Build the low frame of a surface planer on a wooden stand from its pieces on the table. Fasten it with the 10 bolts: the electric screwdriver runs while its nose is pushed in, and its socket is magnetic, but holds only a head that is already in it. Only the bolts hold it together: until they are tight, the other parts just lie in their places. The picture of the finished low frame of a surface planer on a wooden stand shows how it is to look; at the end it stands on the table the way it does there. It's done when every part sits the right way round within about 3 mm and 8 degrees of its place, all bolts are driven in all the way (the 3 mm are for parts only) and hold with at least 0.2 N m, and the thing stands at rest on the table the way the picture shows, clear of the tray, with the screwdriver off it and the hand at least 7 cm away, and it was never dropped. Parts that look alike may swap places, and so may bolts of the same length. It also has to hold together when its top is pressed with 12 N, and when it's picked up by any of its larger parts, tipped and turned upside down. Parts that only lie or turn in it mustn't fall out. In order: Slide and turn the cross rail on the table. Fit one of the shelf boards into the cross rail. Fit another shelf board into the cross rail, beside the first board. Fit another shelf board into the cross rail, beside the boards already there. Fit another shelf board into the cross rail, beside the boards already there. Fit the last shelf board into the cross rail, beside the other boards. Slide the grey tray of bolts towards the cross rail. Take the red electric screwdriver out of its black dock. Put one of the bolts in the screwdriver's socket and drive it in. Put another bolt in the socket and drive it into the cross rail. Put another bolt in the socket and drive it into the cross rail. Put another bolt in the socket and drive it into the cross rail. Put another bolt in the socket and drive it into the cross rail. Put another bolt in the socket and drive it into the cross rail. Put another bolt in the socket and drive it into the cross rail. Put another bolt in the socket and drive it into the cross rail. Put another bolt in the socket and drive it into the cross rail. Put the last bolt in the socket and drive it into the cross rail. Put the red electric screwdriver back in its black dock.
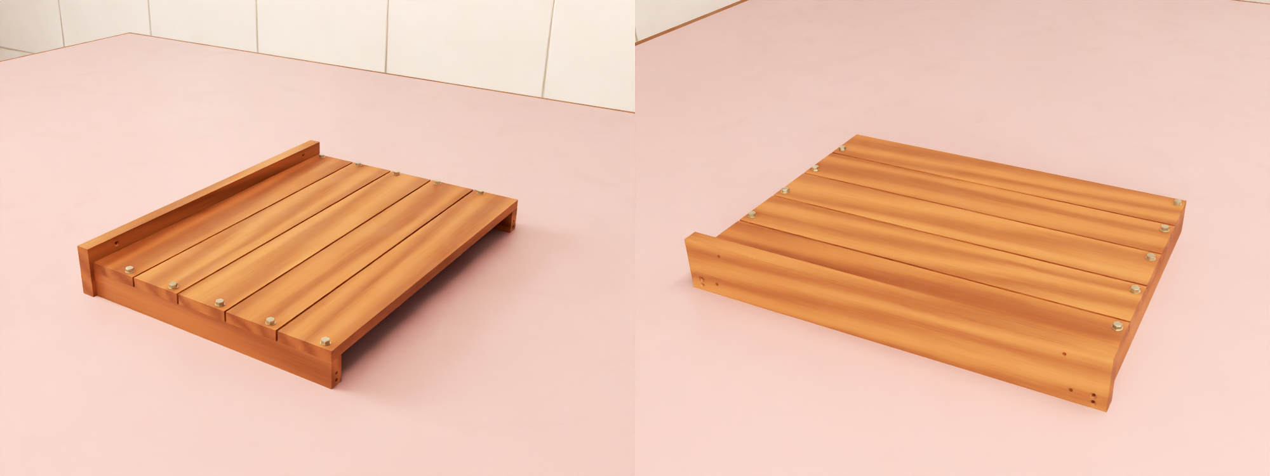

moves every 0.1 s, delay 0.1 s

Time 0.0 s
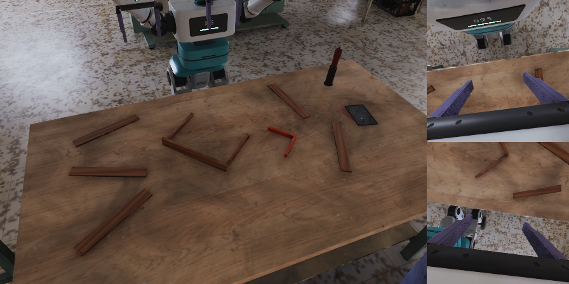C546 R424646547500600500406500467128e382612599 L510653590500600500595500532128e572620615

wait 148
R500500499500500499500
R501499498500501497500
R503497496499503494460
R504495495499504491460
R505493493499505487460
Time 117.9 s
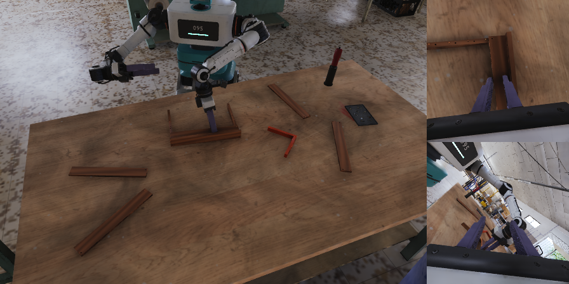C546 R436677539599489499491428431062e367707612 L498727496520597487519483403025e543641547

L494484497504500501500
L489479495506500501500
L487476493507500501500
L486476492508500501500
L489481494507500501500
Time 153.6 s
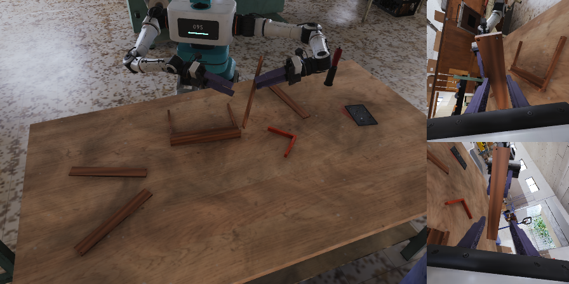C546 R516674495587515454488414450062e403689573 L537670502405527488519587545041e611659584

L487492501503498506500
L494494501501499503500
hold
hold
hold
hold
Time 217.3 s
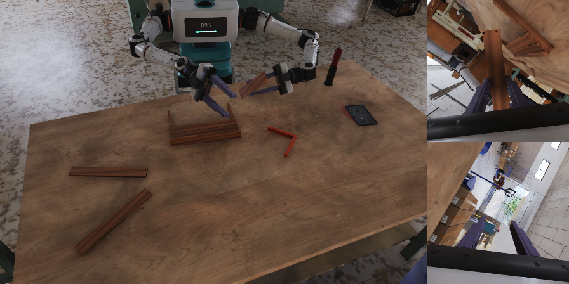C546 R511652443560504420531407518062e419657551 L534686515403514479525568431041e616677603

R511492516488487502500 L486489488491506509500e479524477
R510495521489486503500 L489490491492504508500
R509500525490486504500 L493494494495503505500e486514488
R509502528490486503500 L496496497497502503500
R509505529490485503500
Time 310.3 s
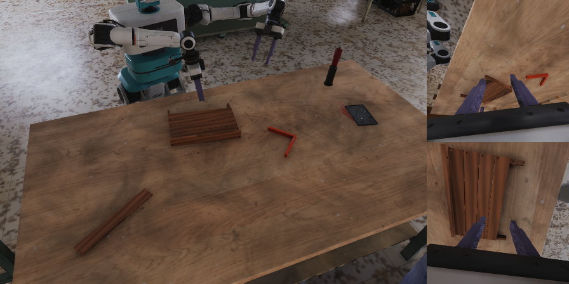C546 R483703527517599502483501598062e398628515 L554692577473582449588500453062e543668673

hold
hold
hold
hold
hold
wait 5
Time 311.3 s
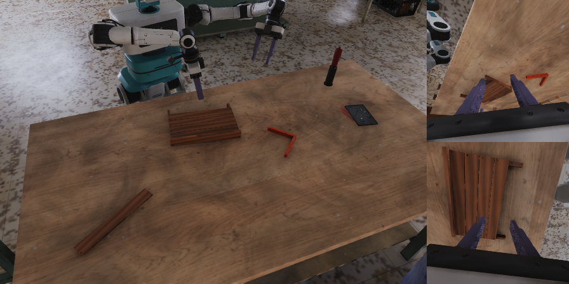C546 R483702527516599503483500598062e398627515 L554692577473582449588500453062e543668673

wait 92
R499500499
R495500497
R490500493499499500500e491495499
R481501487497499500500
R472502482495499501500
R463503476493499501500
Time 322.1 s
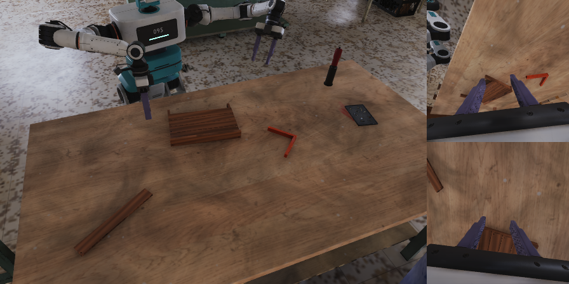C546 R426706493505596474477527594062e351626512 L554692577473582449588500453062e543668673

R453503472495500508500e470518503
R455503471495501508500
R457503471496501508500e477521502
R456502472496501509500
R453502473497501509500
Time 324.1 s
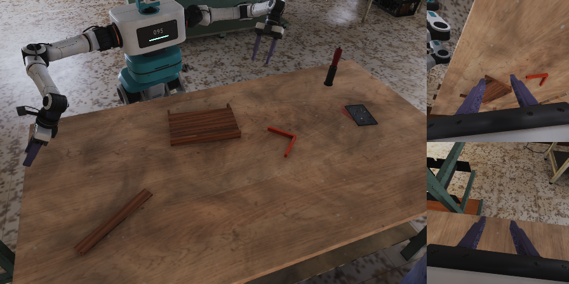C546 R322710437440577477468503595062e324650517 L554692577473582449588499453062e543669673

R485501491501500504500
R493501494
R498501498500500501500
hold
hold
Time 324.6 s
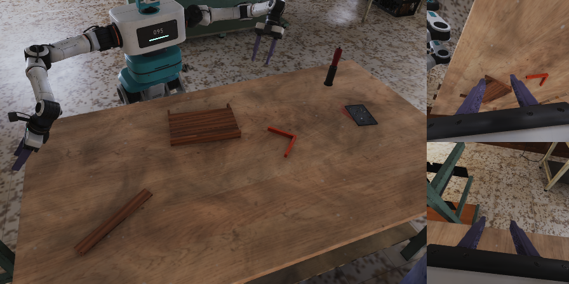C546 R316711434436574479468499595062e327651515 L554692577473582449588500453062e543669673

hold
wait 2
B500500502
R505500497 L501500504e498492506 B500500509
R515500493500498500500 L503500511500498500500 B500500522
R528499488500496500500 L506500520500496500500 B500500537
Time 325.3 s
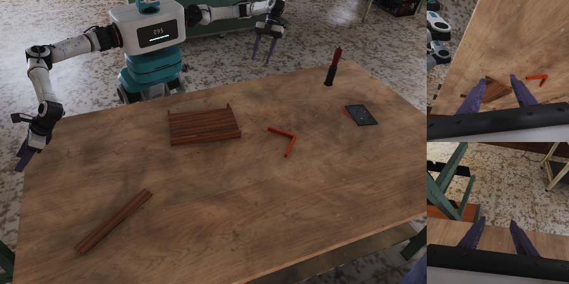C546 R321711431437574478466500594062e329650514 L555692581474582448589500455062e542667675

R536499486500495500500 L506500527500495500500 B500500549
R538499486500494500500 L505500528500494500500e474456528 B500500558
R534500490500495500500 L503499525500495500500 B500500565
R529500494500496500500 L501499520500496500500e484488513 B500500570
R522500497500497500500 L500500515500497500500 B500500573
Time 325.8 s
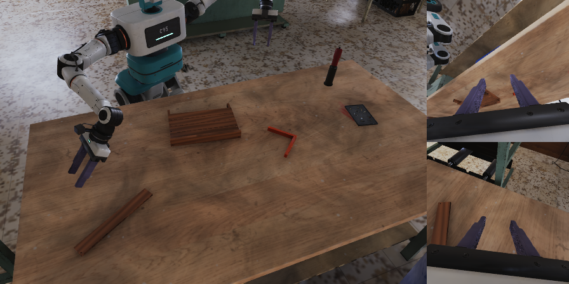C546 R383711412446574460440499580062e365650496 L561692626491582443599500484062e516648712

R513499499499498500500 L499501509e493499505 B500500572
R504500500 L499501503 B500500567
R494500499 L500500496 B500500560
R484500498500502500500 L502500489500502500500 B500500552
R476500497500503500500 L504500484500504500500 B500500541
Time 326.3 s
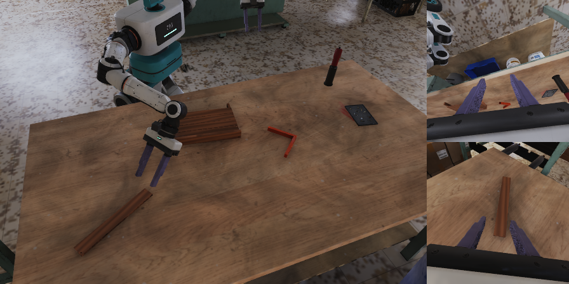C546 R440710411459574446420499560062e404649488 L555692665507582443599500512062e486647737

R470501496500504499500 L507500480501504500500 B500500528
R463501494500505499500 L508500475500505500500 B500500514
R459500493500505500500 L509500473500506500500
R463500495500505500500 L508500476500505500500
R475500497500504500500 L505500483500503500500e522525487
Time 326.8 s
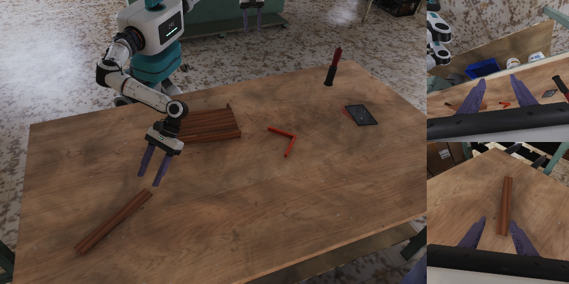C546 R437710411459574447421500561062e403650485 L555692663506582442600500509062e488659739

R488500499 L502500492
R495500500 L501500497e507511495
Re501498500
R500500500
hold
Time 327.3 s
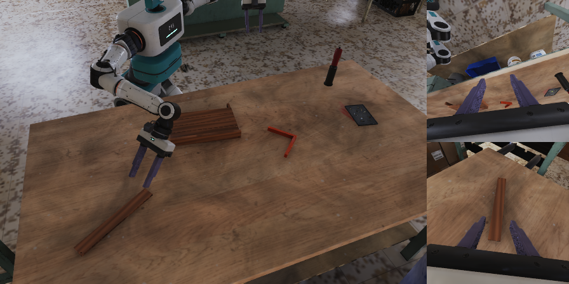C546 R432710410457574448423500563062e397651485 L556692659505582442600500508062e495668735

hold
hold
R500500500
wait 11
R499500499501500499500
R498499498502500498500
R497498496504500497500e497504499
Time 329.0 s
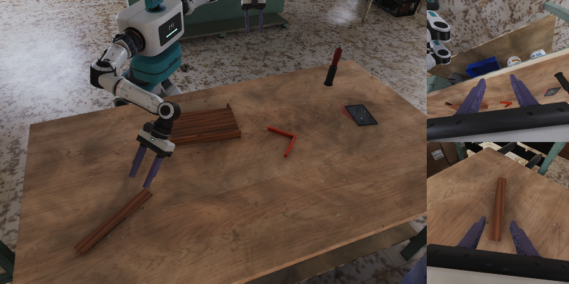C546 R431710410458575449423500563062e397651485 L556692659505582442600500508062e495667735

R495496494506500495500
R493496493507500494500
R494496493507500494500
R496497495507500495500
R497497497505501496500
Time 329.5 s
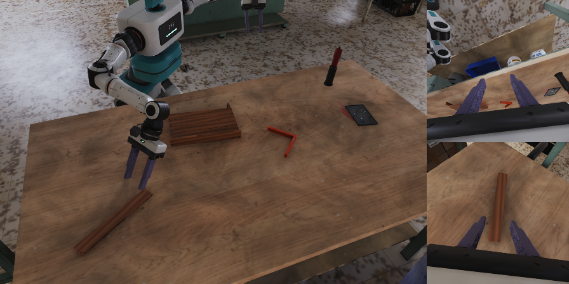C546 R428708407466584458423500564062e395652485 L556692659505582442600500507062e495666735

R498498498
hold
hold
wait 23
R499502499
R499505498
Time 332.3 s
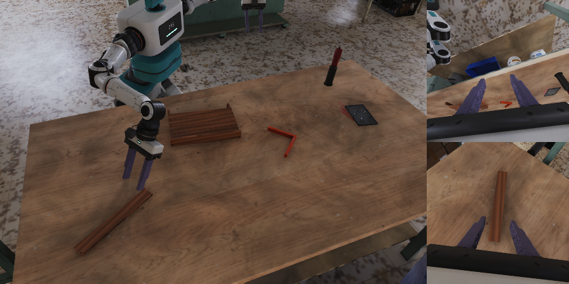C546 R428708406468586461423500564062e396651485 L556692659505582442600500507062e495666735

R497509495
R494514491500499500500
R493519489
R491523488
R491523487
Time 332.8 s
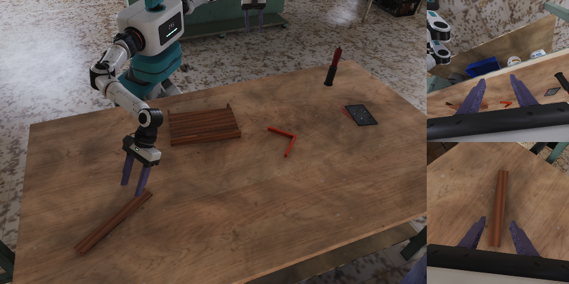C546 R425714403468586461423500564062e397653485 L556692659505582442600500507062e495666735

R492523488
R492521489
R492519491
R493516493
R494513494
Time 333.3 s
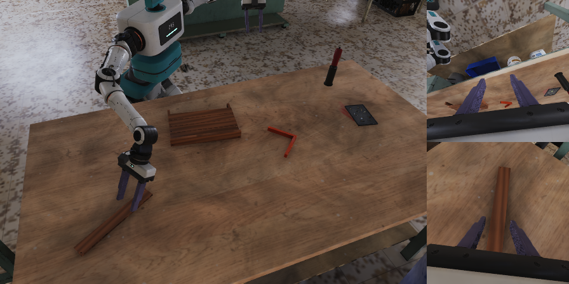C546 R420726397468586461423500564062e400658484 L556692659505582442600500508062e495666735

R495510495
R497508496
R498506498
R499504498
R499502499
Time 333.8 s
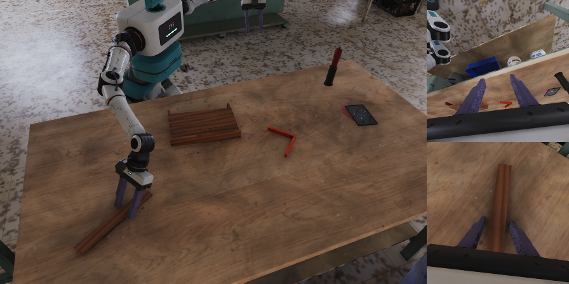C546 R418732394468586461423500564062e402661484 L556692659505582442600500508062e495666735

hold
R500500500500500500460
R500500500500500500460
R500500500500500500460
hold
R500500500500500500460
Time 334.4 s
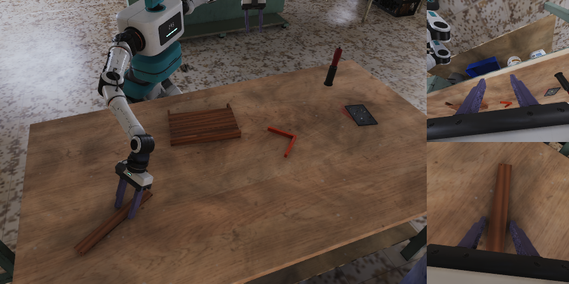C546 R418732394468586461423500564052e402661484 L556692659505582442600500508062e495666735

R500500500500500500490
R500500500500500500490
R500497500500500500490
R500494500
R500488501
R500483502
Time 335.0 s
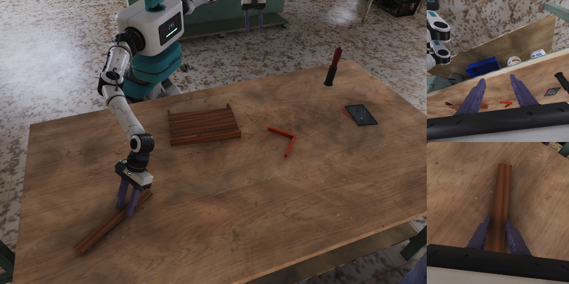C546 R418731394468586461423500564041e402661484 L556692659505582442600500507062e495666735

R500481501
R499482500
R499487500
R500492499
hold
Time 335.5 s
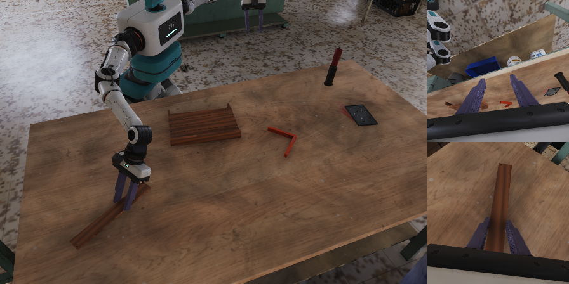C546 R417722394468586461423500564041e400657485 L556692659505582442600500507062e495666735

hold
hold
hold
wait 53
R502498504501499498500 L498498495499500500500
R506497509502498497500 L495496489497501501500
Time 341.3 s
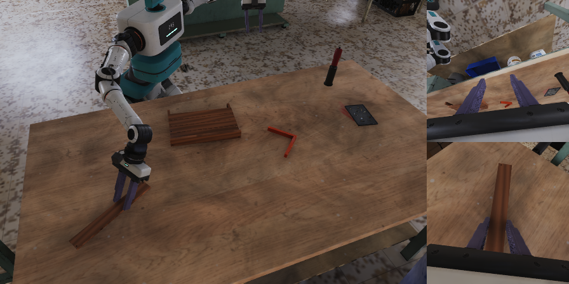C546 R418722394468586461423500563041e400657485 L556692659505582442600500508062e495666735

R512494518503496495500 L490493479493502502500
R518490526505494492500 L486490469490502503500
R521485533507493489500 L481486462487502504500
R525483539508492487500 L477483457485503504500
R527482543508491487500 L477482455485504505500
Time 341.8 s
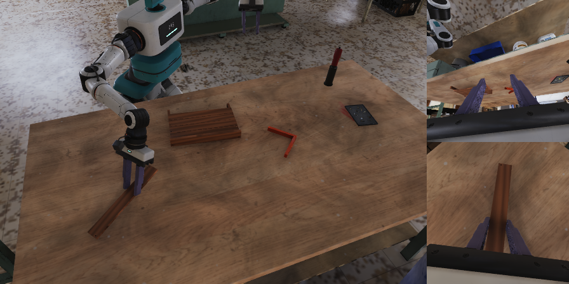C546 R427716408486593466417508555041e387656486 L548686643498570429600506503062e495668734

R526481546508491487500 L478481453486504506500
R527481547509491487500 L478482453486504506500
R528482546509491486500 L478482455486504506500
R529482545509491486500 L477482455487504507500
R528482544509491487500 L477482455488504507500
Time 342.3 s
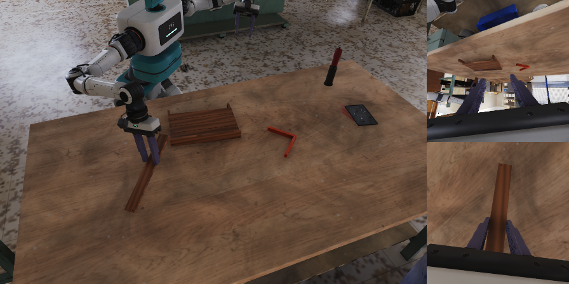C546 R442706432516597479413523543041e374659489 L535676618485549414598517493062e501676729

R528481545509491487500 L477483456488504507500e517517479
R528480545508491486500 L476483457489504508500
R527480546508491486500 L476482457490505508500
R527480547509491486500 L476481457491505508500
R528481546509491487500 L477482457492505508500
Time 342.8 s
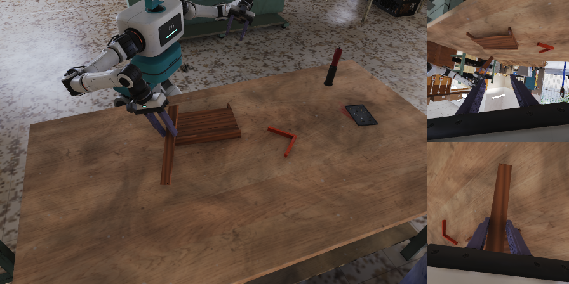C546 R458695457542591497414540532041e368662491 L521666594471528408593529480062e511686715

R530479545508490487500 L477483457492505508500e516510465
R530478545508490486500 L478484456493505508500
R528477544509491486500 L479485455494505508500
R526477545509491486500 L479486455495505508500
R526475547508491486500 L479485456496505508500
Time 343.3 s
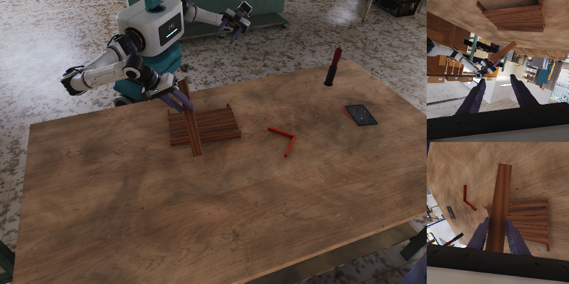C546 R473683481561577519422557525041e367662491 L508657569458511410585540466062e520691693

R525474546508491486500 L478484457496505508500
R524476543508491486500 L478484458497505508500e505497458
R521479539508491487500 L479485459498505508500
R518481536507492489500 L478486460499505508500
R513487527505495492500 L480488463500504507500
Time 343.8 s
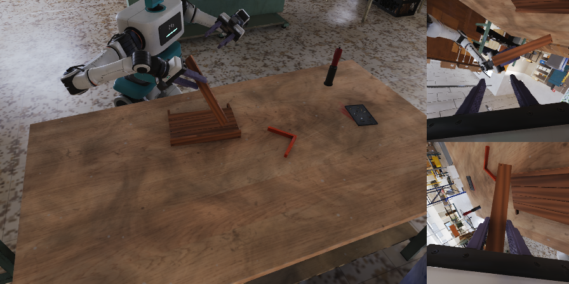C546 R486671504573556539434572522041e368661491 L495648546448499415573551455062e523691668

R509492518503497494500 L483488467500503505500
R504496510 L488491476500502504500
L492495485500501503500
R500500500501500500500 L496498493
L499499497500500500500
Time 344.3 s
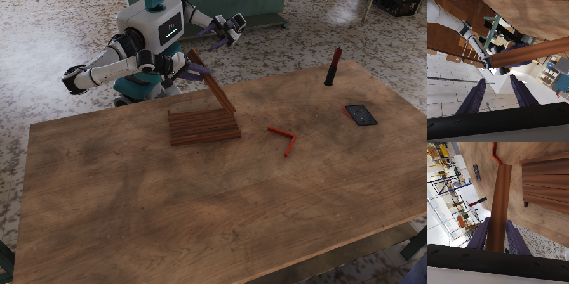C546 R490668512575549544438575522041e369661490 L487643532443495418566557451062e522689651

hold
hold
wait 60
R501499499 L501499499501500501500
R504498496501502500500 L504498496501500503500
R507497491502505500500 L509496491502499505500
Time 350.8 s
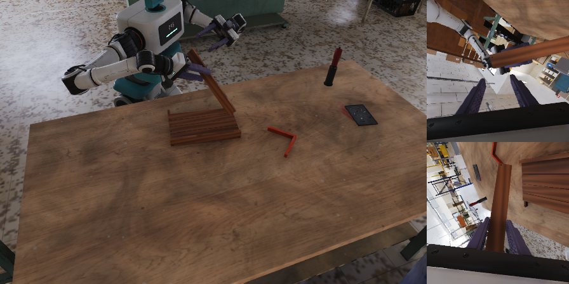C546 R490668511575549544438575522041e369661490 L488643532443495418566558451062e522688650

R511495486504508500500 L517493485505499508500
R514493481506510500500 L522490480507499511500
R515491477507512500500 L526488475507498513500
R515489476507513500500 L526488475507498514500
R514490479507512501500 L524489477507498513500
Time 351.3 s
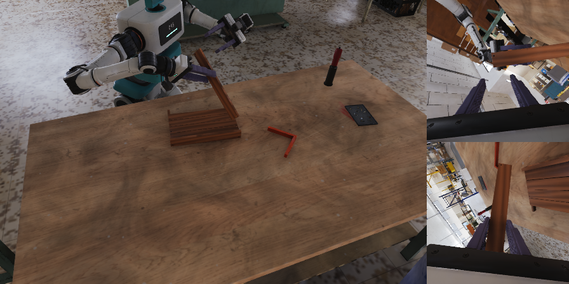C546 R496665502581546536442572538041e372660489 L497639522446494416555572459062e520683642

R512493483505510500500 L520492481506498510500
R508495487503507500500 L514494487504498507500
R504496492502504500500 L508496493502499504500
L504498497
L501500499500499500500
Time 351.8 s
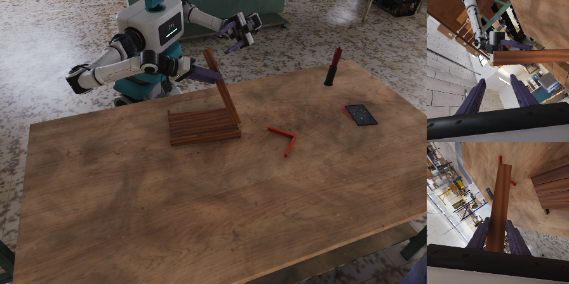C546 R501661494586544527449567553041e374659488 L506635513448493415543584467062e518675633

hold
hold
hold
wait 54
R500500500500499500500
R500501502498498499500
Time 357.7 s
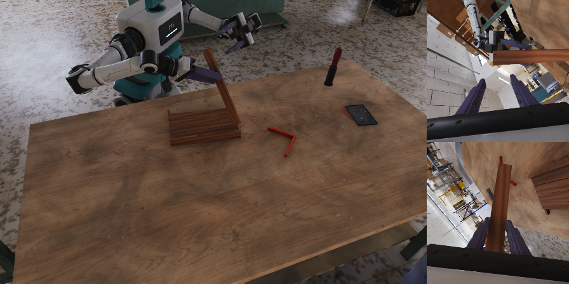C546 R501661494586543527449567554041e374659489 L506635513449493414543584467062e518675633

R500503506497497499500
R500505511494494498500
R501507515492492498500
R501509518490490497500
R501510520488488496500
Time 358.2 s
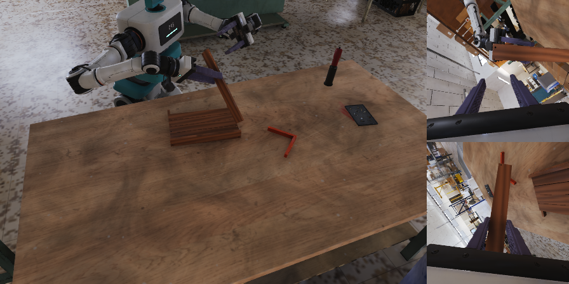C546 R502663498584544531447573543041e375659488 L506635513449493414543584467062e518675633

R500511519488487496500
R500512518488487497500
R500513519488488497500
R500512520488488496500
R501512520488488496500
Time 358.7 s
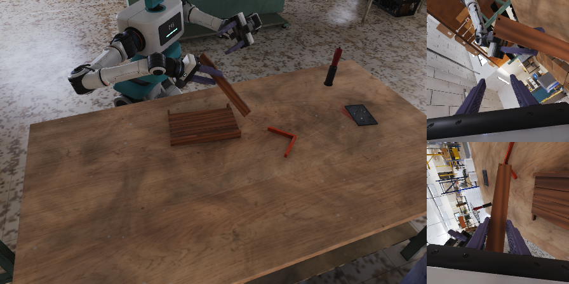C546 R502670509579547539445583511041e377659488 L506635513449493414543584467062e518675633

R501511520488488497500
R499512520488488497500
R498512520489488496500
R499511519489488496500
R499511519488487497500
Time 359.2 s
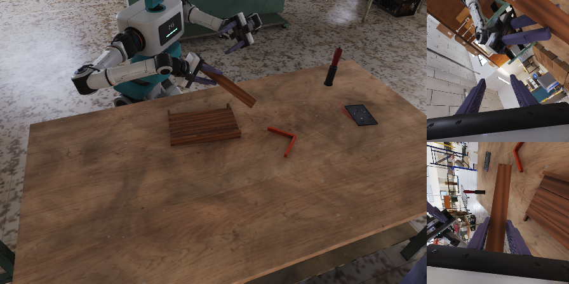C546 R502676520573551546453586480041e380659487 L506635513449493414543584467062e518675633

R499511520488487497500e509494498
R499511520488488496500
R499511518488488496500
R499512517488488496500
R499512518488488496500
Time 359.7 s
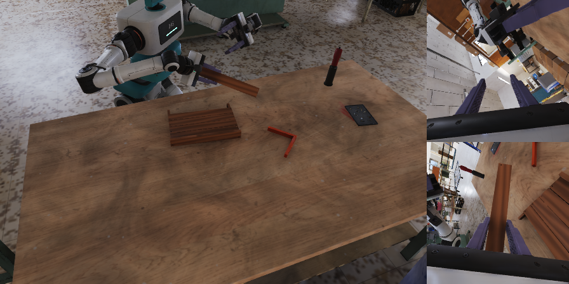C546 R502683531565558550467580450041e385657486 L506635513449493414543584467062e518675634

R499512518488488497500
R499513518488488497500 L500500500
R499513518488488496500
R500512517488488496500e513494500
R500511518488488496500
